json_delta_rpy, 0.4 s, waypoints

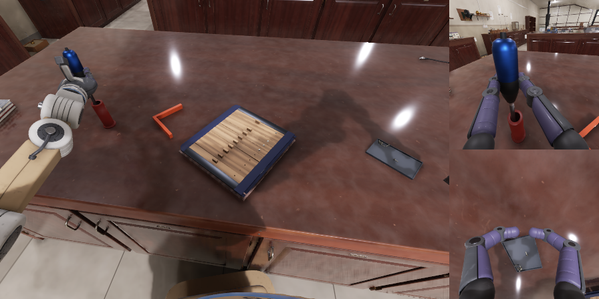R 305 -681 65, 0 0 -100, -26 96 0, 14, tips 0 -16 130, 0 15 131. L 745 331 222, 99 11 -10, 11 -99 0, 25, tips 0 -6 151, 0 -48 156. Base. Head -8 50. Camera 104 -12 546, 63 -9 -77, -14 -99 0

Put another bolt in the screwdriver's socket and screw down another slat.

{"right": {"position": {"x": 0.3, "y": 0.1, "z": 0.1}, "thumb": {"thumb_x": 0.0, "thumb_y": 0.1, "thumb_z": 0.0}, "index": {"index_x": 0.0, "index_y": -0.2, "index_z": 0.2}}, "left": {"position": {"x": 0.3, "y": 0.6, "z": 52.9}, "rotation": {"roll": 0.2, "pitch": -0.1, "yaw": -0.1}, "grip": 0.08, "thumb": {"thumb_x": 0.0, "thumb_y": -53.9, "thumb_z": -48.0}, "index": {"index_x": 0.0, "index_y": 73.6, "index_z": -17.0}}}
